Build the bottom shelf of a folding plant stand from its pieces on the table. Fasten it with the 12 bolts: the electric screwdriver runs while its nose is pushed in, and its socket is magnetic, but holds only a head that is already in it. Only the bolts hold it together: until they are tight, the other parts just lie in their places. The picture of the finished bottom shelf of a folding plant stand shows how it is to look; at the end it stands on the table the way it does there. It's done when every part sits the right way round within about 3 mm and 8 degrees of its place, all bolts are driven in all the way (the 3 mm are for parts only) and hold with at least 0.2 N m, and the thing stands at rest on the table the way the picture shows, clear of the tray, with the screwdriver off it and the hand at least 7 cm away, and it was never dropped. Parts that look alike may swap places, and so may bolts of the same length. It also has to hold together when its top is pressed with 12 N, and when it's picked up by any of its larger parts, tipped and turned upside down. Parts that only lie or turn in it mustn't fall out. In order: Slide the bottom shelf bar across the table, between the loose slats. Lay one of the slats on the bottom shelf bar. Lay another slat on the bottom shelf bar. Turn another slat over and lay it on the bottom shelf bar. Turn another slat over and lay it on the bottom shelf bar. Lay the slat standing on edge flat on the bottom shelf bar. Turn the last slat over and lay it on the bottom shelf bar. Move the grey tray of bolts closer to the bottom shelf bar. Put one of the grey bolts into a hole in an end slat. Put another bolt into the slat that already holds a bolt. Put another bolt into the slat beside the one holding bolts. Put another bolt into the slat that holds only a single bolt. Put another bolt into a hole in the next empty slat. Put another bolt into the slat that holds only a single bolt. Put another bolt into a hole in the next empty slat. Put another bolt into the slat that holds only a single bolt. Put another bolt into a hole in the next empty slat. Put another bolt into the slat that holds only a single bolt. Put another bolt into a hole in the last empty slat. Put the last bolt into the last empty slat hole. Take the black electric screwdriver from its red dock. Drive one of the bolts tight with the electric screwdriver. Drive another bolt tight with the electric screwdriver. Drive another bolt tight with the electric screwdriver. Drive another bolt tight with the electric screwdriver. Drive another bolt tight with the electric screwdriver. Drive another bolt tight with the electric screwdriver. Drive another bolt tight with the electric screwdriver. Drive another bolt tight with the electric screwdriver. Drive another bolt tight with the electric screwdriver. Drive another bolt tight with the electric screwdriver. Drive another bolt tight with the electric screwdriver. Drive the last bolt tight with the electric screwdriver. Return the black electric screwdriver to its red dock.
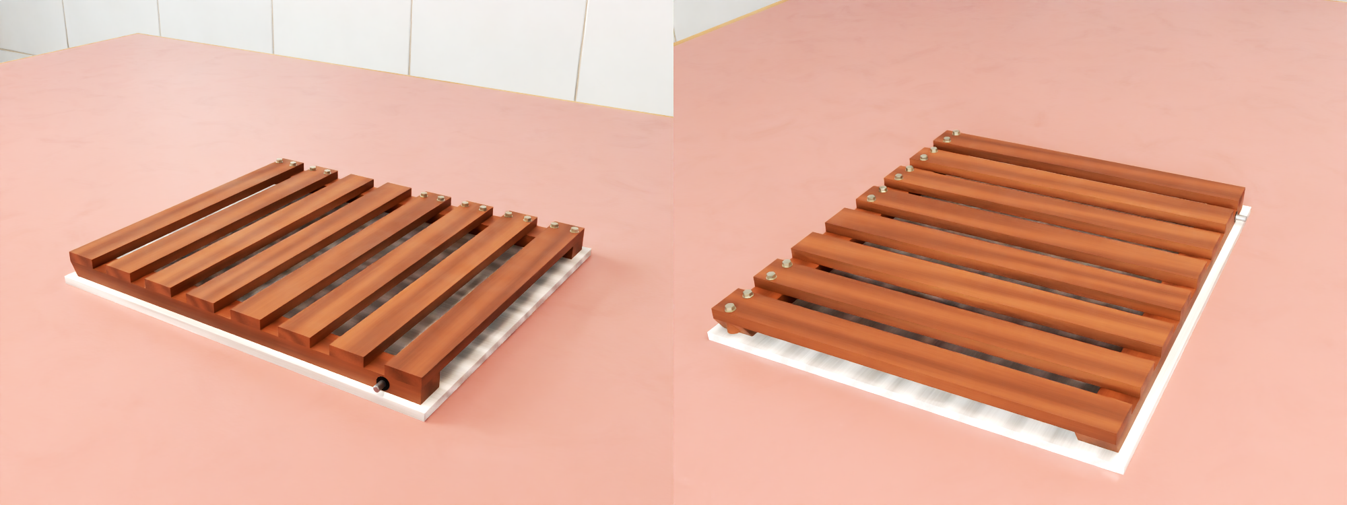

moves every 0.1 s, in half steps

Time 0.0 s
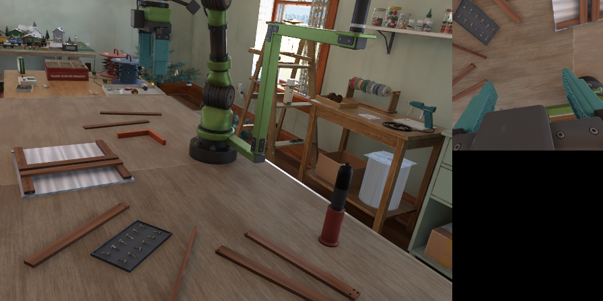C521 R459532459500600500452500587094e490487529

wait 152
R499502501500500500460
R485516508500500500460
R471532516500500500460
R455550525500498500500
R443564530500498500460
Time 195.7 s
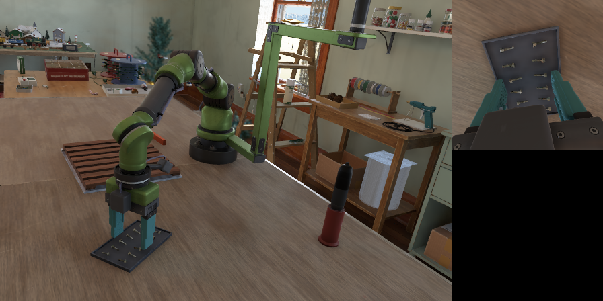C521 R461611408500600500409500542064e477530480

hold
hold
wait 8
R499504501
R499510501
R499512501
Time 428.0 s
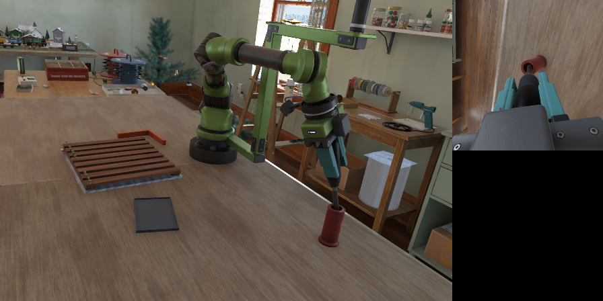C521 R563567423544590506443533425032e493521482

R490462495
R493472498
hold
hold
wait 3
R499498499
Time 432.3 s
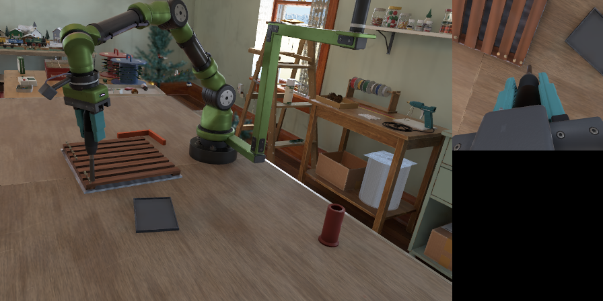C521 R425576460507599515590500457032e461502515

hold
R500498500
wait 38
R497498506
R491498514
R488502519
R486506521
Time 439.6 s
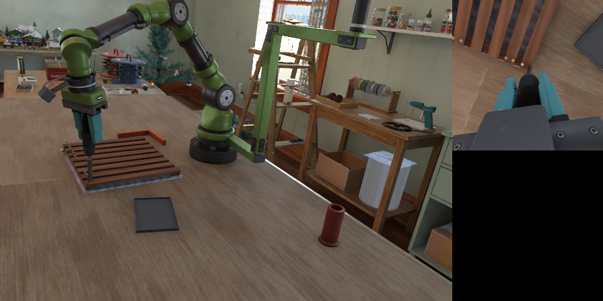C521 R422580464507599514590499457032e461501517

hold
hold
hold
hold
hold
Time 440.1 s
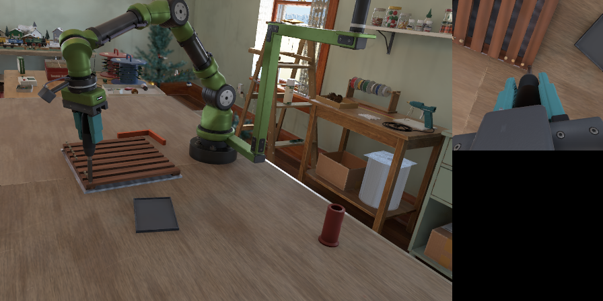C521 R422580464507599514590499457032e461501517

hold
hold
hold
hold
hold
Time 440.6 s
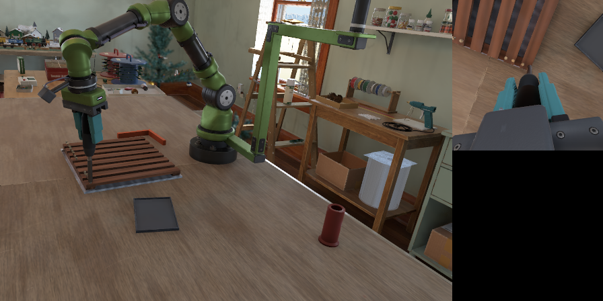C521 R422580464507599514590499457032e461501517

hold
hold
R499506501
hold
hold
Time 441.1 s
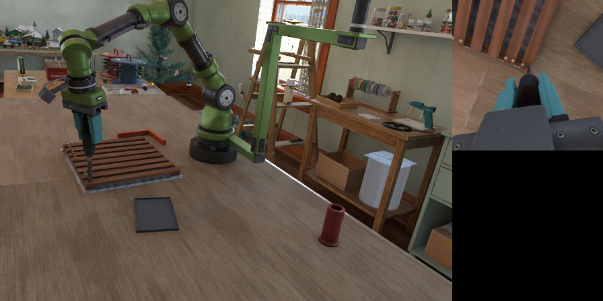C521 R422580464508599514590499457032e461501517

R500508503
hold
hold
hold
hold
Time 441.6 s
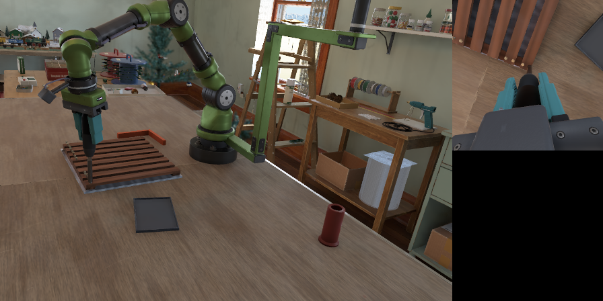C521 R422580464507599514590499457032e461501517

hold
R500508500
hold
R501506499
R500506500
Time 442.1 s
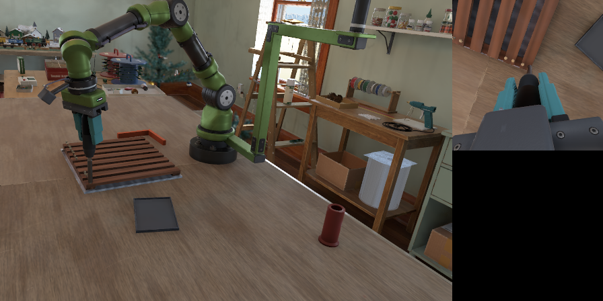C521 R422580464507599515590500457032e461501517

hold
hold
R500508500
hold
hold
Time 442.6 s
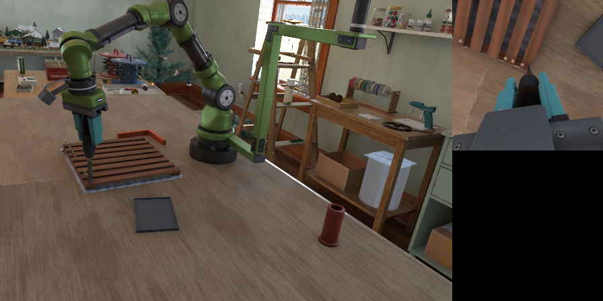C521 R422580464507599515590500457032e461502517

hold
hold
hold
hold
R500508500
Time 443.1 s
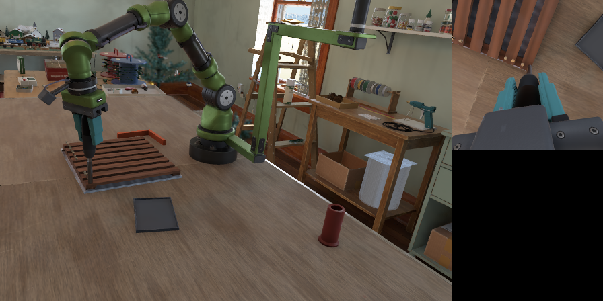C521 R422581464507599515590500457032e461502516

hold
hold
hold
hold
hold
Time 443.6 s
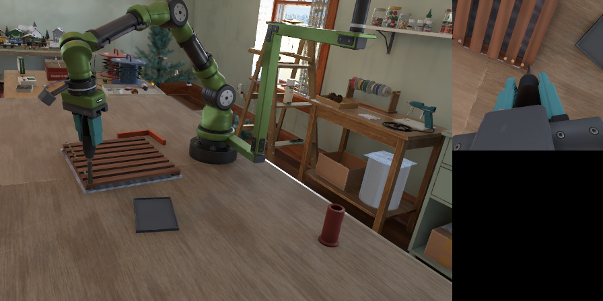C521 R422581464507599515590500457032e461502516

hold
R500508500
hold
hold
hold
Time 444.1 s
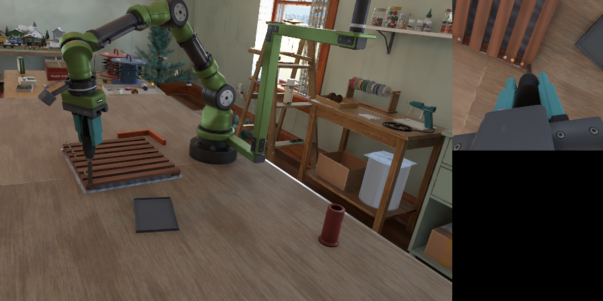C521 R422581464507599514591500458032e461502517

hold
hold
hold
hold
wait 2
Re561498442
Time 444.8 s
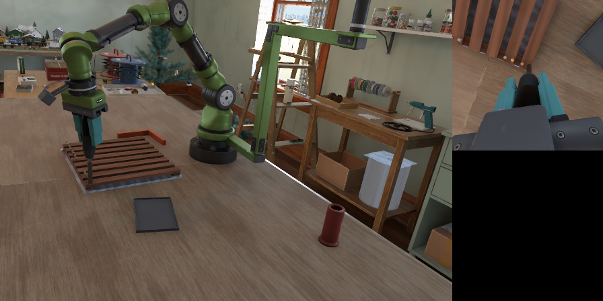C521 R422581464507599514590500457032e461502517

R501506501501498499500
R501498499503494500500
R500494497503494500500
R500490500500496500500
R500484503500500500500
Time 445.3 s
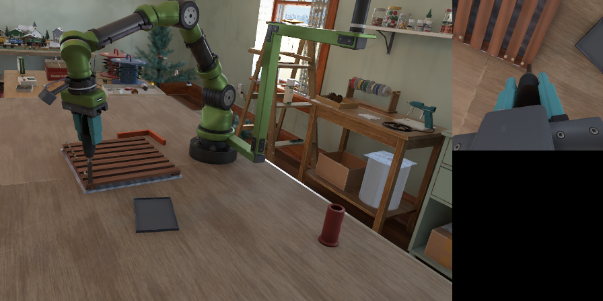C521 R422580464507599515592500460032e469501510

R498478507500504500500
R494484511499506501500
R492492515
R492498515497502500500
R492500512
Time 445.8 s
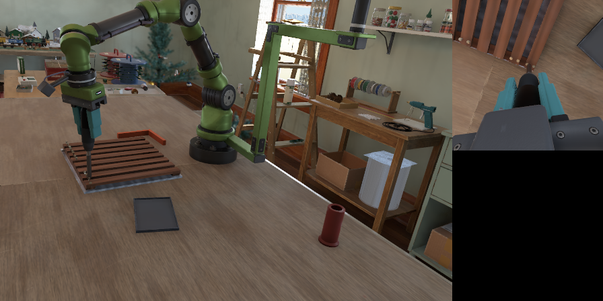C521 R420577467507599513590499457032e469499512

R494500508
hold
hold
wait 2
Re509502489
hold
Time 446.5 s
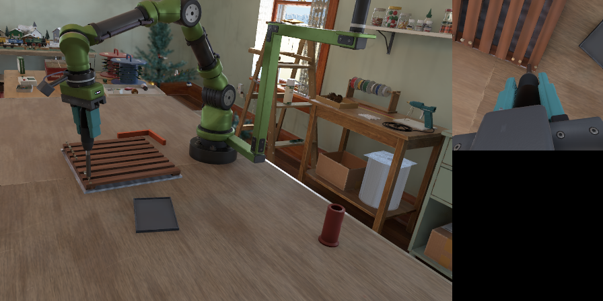C521 R420577468507599513590499457032e470499512

hold
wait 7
R497498500
R497500500
R497506500
R500510500
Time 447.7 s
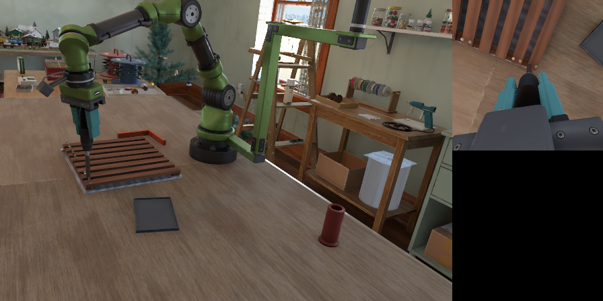C521 R419578468507599513590499457032e470499511

R500508500
R501510501
R501512501
R501512501
hold
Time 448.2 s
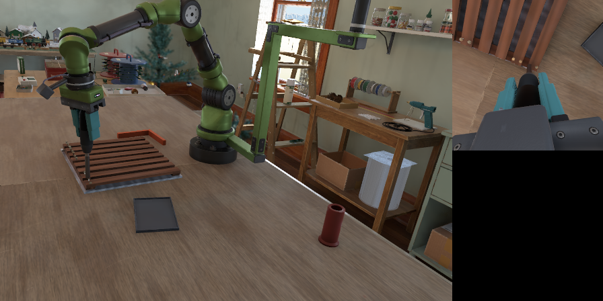C521 R419579468506599513590500457032e470500511

R501510499
hold
hold
hold
hold
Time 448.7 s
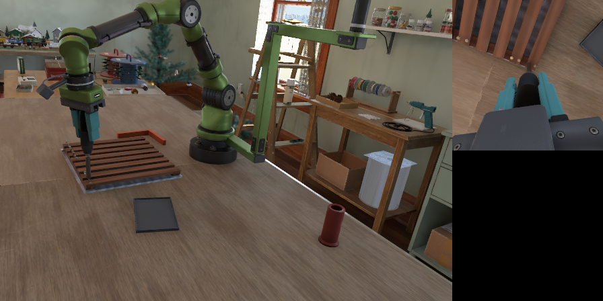C521 R419579467507599511590499457031e470500511

hold
R501506501
R497504503
R497502503
R498500504
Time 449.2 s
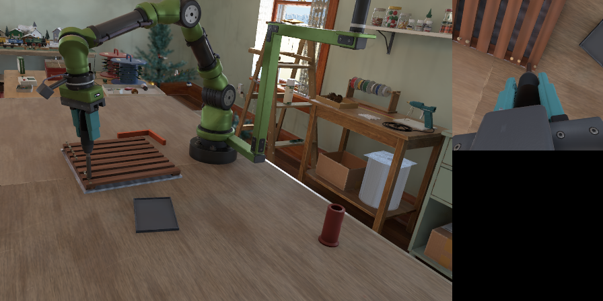C521 R420579467507599512590498457031e470500511

R498500504
R500498503
R500496500
R500492500
R500492500
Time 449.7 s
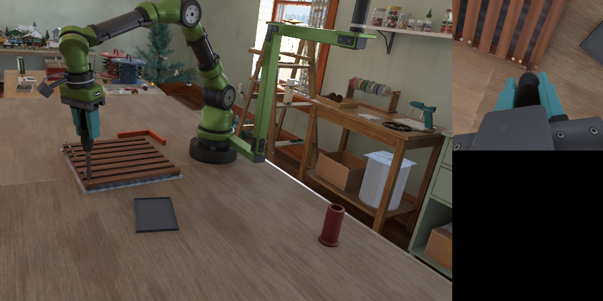C521 R419578468507599513590499457031e470499511

R500494500
hold
hold
hold
Re513502485
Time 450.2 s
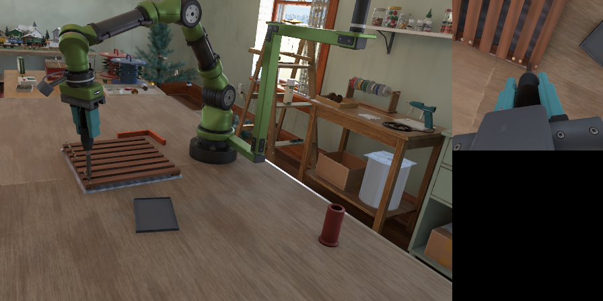C521 R419577468507599513590499457031e470499511

hold
hold
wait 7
R503498500
R503504500
R501508499
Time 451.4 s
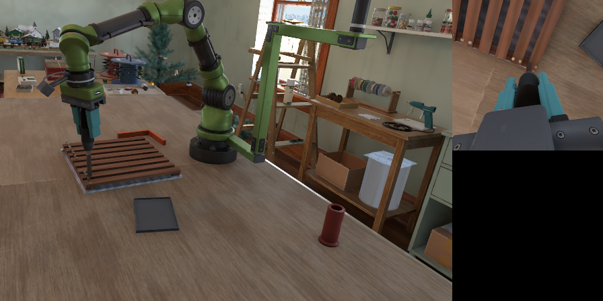C521 R420578468507599513590499457031e472500510

R500510500
R500508500
R500510500
R500512500
hold
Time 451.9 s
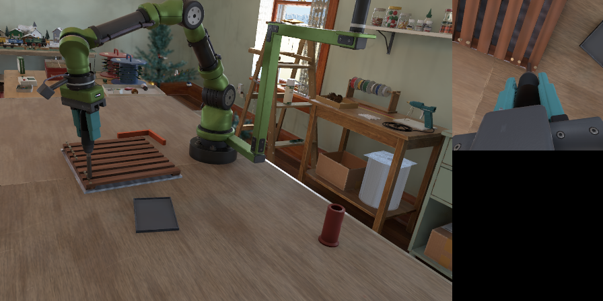C521 R420579467507599513590499457031e472500509

R500510503
hold
hold
hold
hold
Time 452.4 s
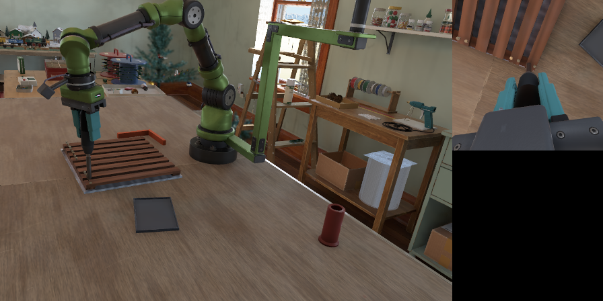C521 R420579467507599511590499457031e472500510

Re505506487
R500508506
R504506504
R501502504
R501500504
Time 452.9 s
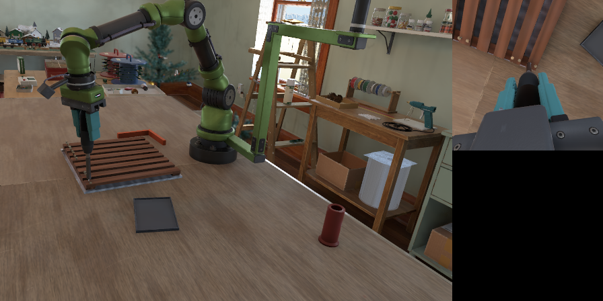C521 R420579467506599512590500457031e473500509

R501498504
R501494504
R501492504
R500488503
R500490500
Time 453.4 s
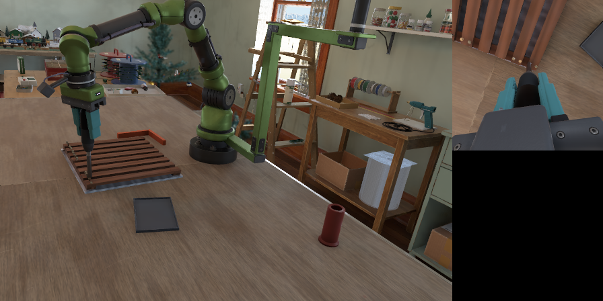C521 R420578468507599513590499457031e473500509

hold
R500498500
hold
hold
R501498499
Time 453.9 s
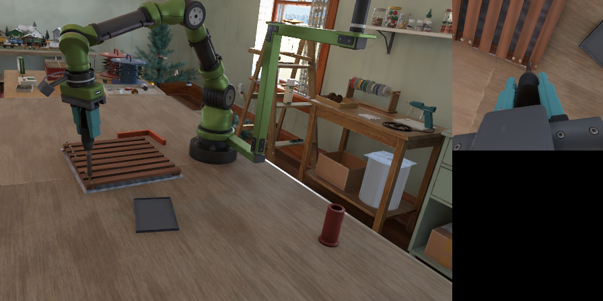C521 R420577468507599513590499457031e473500509

R506494492
R509490483
R512492478
R514496479
R508498488
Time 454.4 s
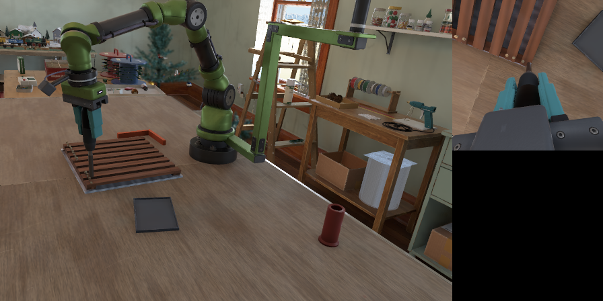C521 R422576464507599513590499457031e474500507

hold
hold
hold
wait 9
R497498506499500501500
R492500515
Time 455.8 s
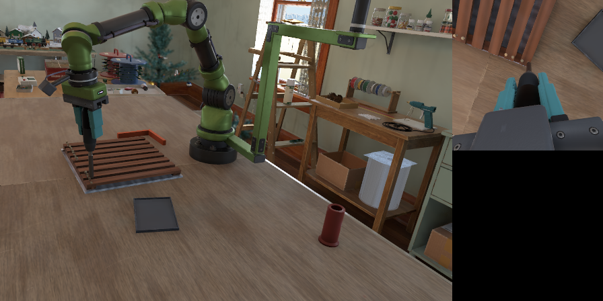C521 R422576464506599512590500457031e474500507

R488502519497500503500
R489506518
R494506514499500501500
R497502506
hold
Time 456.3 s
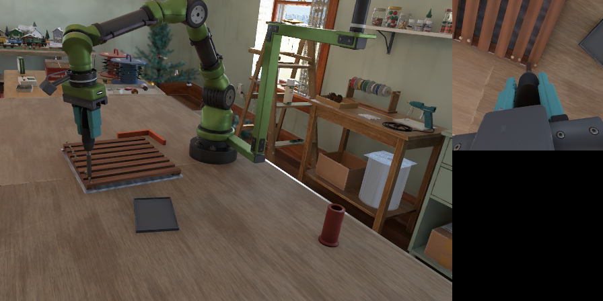C521 R420578467505599511590500457031e474499510

hold
Re506502492
hold
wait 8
R500498503
hold
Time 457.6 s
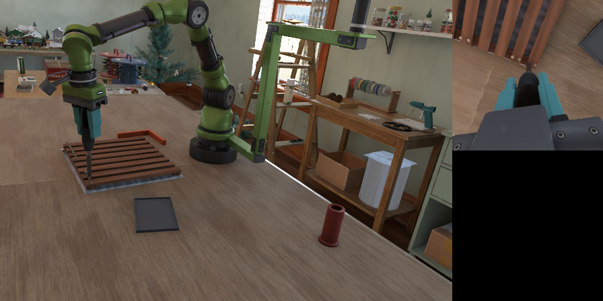C521 R420578468505599511590500457031e475499509

R499504501
R500508500
R500510500
R500508500
R500508500
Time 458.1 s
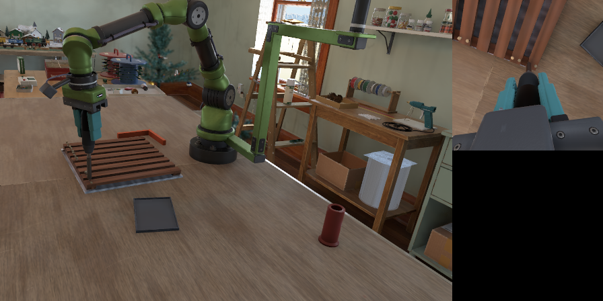C521 R420579468505599511590500457031e475499508

R500508500
hold
R500508500
hold
hold
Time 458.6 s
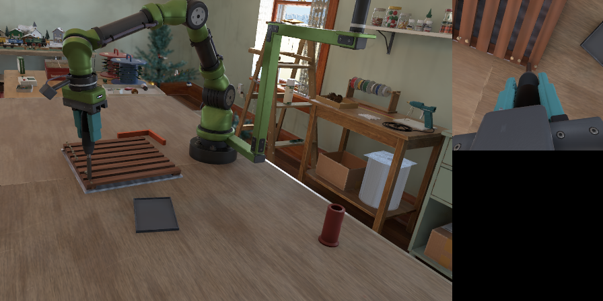C521 R420580468505599511590500457031e475499508

hold
hold
hold
hold
hold
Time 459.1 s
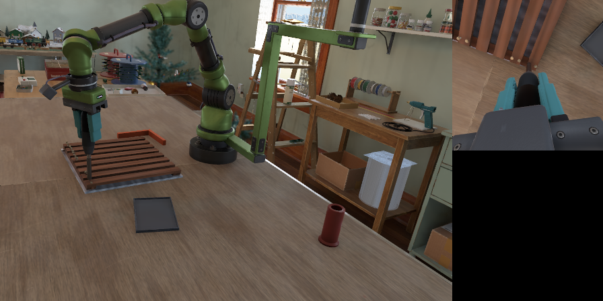C521 R420580468505599511590500457031e475499508

R500508503
hold
R500508500
hold
hold
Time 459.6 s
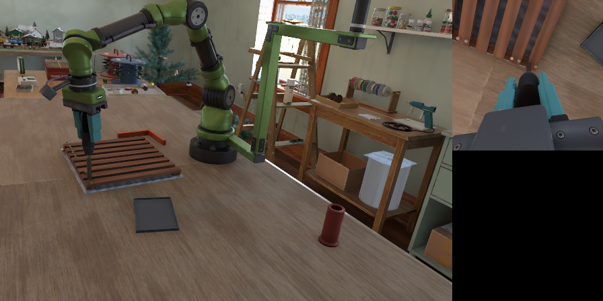C521 R420580468505599511590500457031e474499508

hold
hold
hold
hold
R500508503
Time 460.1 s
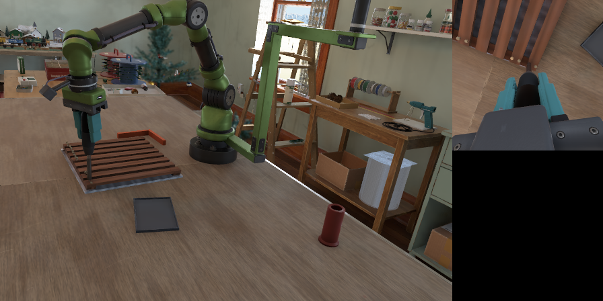C521 R420580468505599511590500457031e475499508

hold
hold
R500506500
R500508500
hold
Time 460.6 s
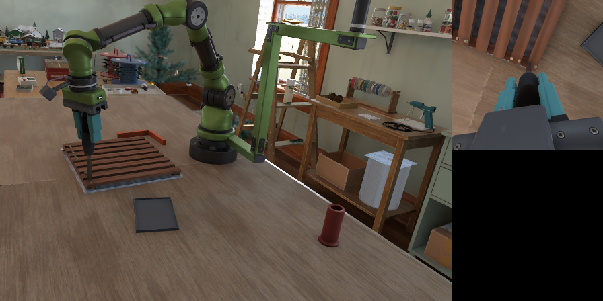C521 R420581468505599511590500457031e474500508

hold
hold
hold
hold
hold
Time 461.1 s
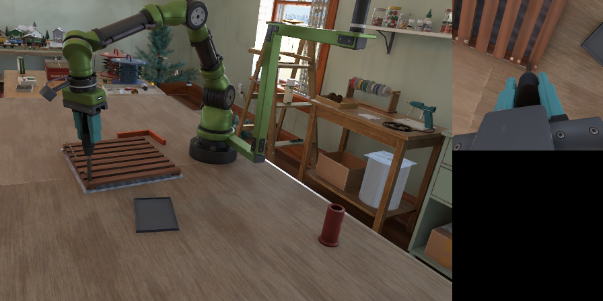C521 R420581468505599511590500457031e474500508

R500508500
hold
hold
hold
hold
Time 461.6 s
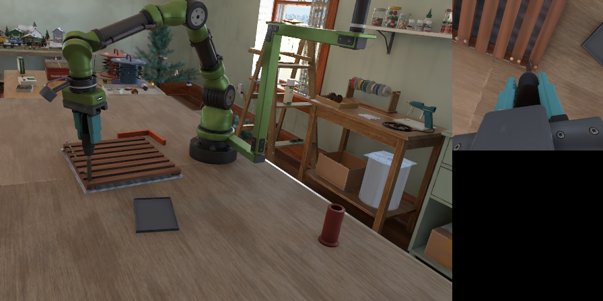C521 R420581467505599511591500458031e474500508

R500508503
hold
hold
hold
hold
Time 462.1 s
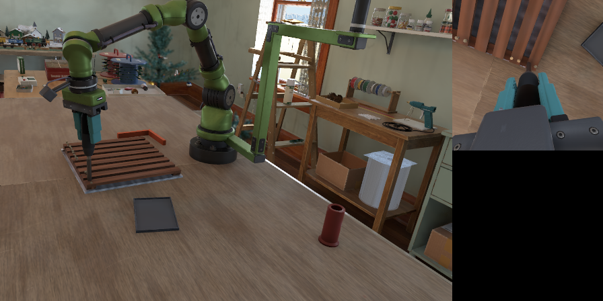C521 R420581467505599510590500457031e474500508

R500508503
hold
hold
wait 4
Re515508481
hold
